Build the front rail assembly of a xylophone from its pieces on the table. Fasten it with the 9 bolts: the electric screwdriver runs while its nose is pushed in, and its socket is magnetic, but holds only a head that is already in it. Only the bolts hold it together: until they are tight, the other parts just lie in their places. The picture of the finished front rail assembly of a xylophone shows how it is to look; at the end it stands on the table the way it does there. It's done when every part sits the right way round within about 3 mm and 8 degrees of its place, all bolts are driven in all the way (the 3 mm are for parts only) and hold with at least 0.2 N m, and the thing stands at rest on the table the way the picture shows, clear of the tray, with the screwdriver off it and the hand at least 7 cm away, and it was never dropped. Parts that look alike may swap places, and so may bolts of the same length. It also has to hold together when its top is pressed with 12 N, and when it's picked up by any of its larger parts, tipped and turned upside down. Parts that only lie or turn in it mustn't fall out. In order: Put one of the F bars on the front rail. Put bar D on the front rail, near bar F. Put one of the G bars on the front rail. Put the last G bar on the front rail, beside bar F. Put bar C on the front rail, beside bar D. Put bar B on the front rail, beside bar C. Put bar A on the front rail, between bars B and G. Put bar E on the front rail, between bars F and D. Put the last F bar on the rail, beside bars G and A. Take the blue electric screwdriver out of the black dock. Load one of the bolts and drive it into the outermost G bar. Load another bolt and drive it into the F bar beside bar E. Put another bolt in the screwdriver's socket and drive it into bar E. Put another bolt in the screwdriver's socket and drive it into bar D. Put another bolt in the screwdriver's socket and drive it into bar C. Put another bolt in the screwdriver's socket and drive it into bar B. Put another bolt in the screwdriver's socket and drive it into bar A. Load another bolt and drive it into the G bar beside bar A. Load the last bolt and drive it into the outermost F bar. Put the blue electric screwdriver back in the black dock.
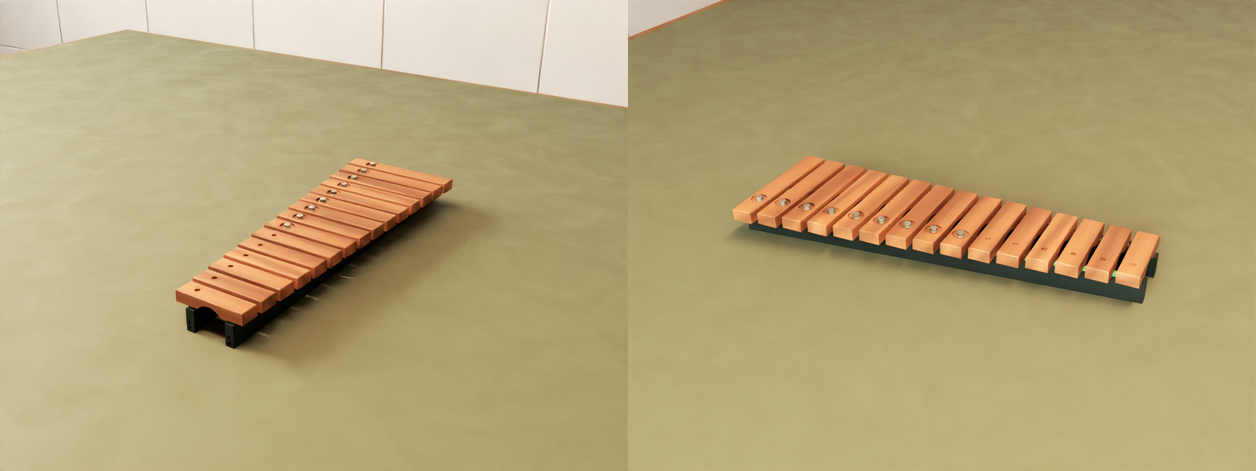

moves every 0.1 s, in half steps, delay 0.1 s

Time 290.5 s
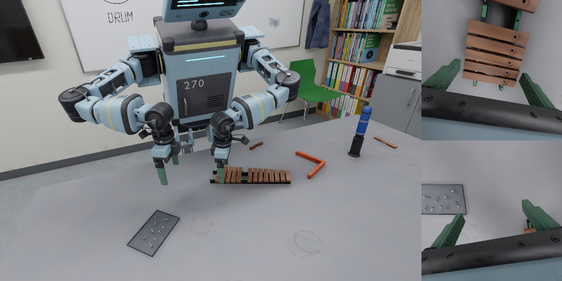C529 R456618407499600500521500598104e383558432 L504637430499600499480499402107e571564466

L528454506e532468503
L548454512
L570456516
L585462519
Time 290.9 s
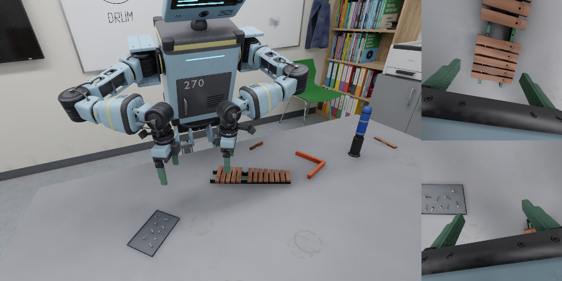C529 R456618407500600500521500598104e383558432 L514627433499600499479499402107e581557469

L595470519501500498500e580472540
L599480520
L602492519
L604498521
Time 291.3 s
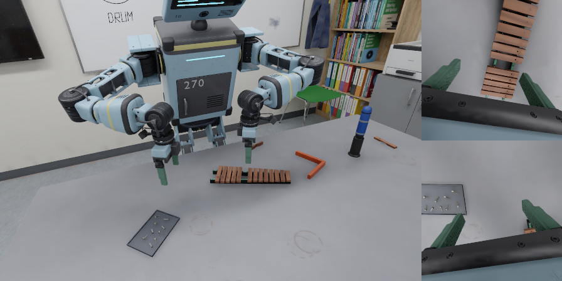C529 R456618407500600500521500598104e383558432 L535622437499600499479499402107e599553479

L610500522e569484565
L610498522
L602492522501500498500
L595488522
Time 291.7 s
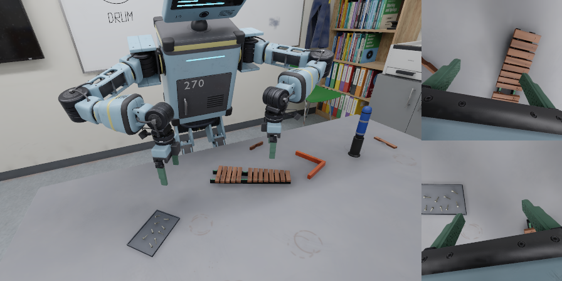C529 R456618407500600500521500598104e383558432 L558621442500600499479499402107e613550495

L586486518
L571486514e528482547
L550490509
L528496506
